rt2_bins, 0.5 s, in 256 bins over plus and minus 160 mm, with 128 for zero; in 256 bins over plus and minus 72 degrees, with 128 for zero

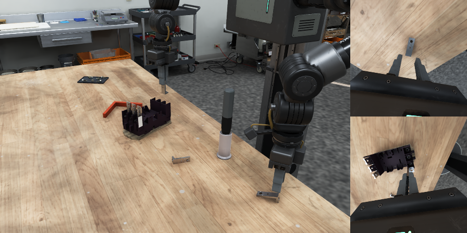R 493 -24 181, 0 -1 -100, -91 -41 0, 4. L 395 498 60, -1 0 -100, -80 -60 0, 34. Base. Camera 878 925 540, -37 -82 -44, -91 42 -1

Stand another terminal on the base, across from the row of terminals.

0 128 129 120 128 128 128 254 128 128 128 128 128 128 176 128 128 128
